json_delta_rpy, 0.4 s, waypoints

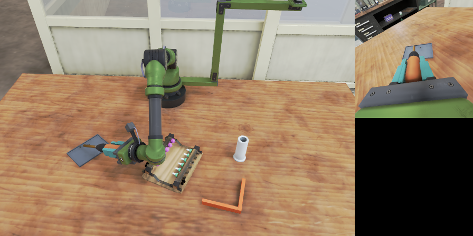R 430 -171 98, -42 -81 -40, -86 49 -10, 32. Camera 1109 109 884, -74 -4 -68, -6 100 0

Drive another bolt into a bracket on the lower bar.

{"arm": {"position": {"x": -2.7, "y": 4.4, "z": -11.4}, "rotation": {"roll": 2.8, "pitch": 5.3, "yaw": 4.0}, "grip": 0.16}}
